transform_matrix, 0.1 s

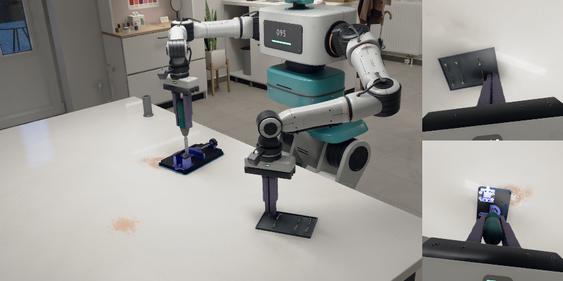R 495 -104 149, 0 0 -100, 26 -97 0, 35. L 481 353 15, 0 0 -100, 54 -84 -1, 3. Base. Camera 1173 1240 703, -46 -80 -38, -85 52 -6
right matrix: 0.966 0.258 -0.003 0.495 0.258 -0.966 0.003 -0.104 -0.002 -0.004 -1.000 0.149; gripper: 0.035
left matrix: 0.840 0.542 -0.004 0.481 0.542 -0.840 0.004 0.353 -0.001 -0.005 -1.000 0.015; gripper: 0.003
base: 0.000 0.000 0.000

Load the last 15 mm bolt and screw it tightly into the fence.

right matrix: 0.966 0.258 0.002 0.495 0.258 -0.966 -0.001 -0.104 0.002 0.002 -1.000 0.147; gripper: 0.025
left matrix: 0.845 0.535 0.001 0.481 0.535 -0.845 -0.003 0.351 -0.001 0.003 -1.000 0.030; gripper: 0.000
